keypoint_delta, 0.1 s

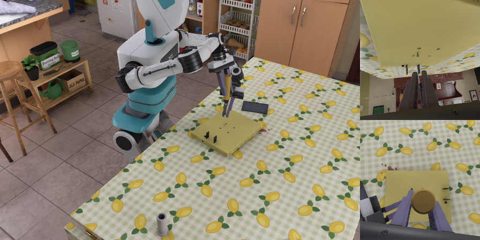R 220 904 1405, 25 92 -31, -79 0 -61, 31. L 223 1057 1425, -31 46 -83, 94 2 -35, 9. Base. Camera 1153, -1 61 79, 100 2 0

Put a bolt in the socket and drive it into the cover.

R500498500476501481525501519 L511510516508509503500511507 B500500500
